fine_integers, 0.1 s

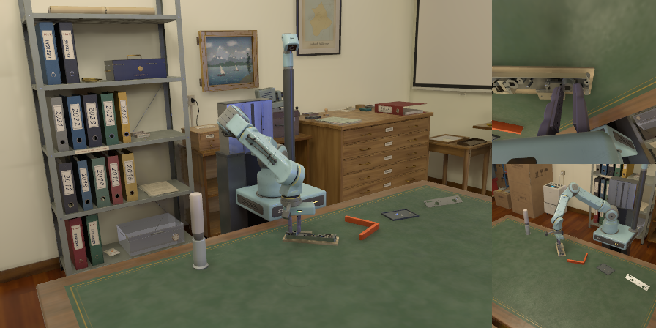R 533 -245 42, 0 3 -100, -56 -83 -2, 16. Base. Camera 1636 -1056 608, -84 49 -24, 51 86 -4
53295,-24515,4160,-29813,9066,73,1643,0,0,0

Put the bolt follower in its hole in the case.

53242,-24601,3961,-29754,9245,61,1083,1,4,1
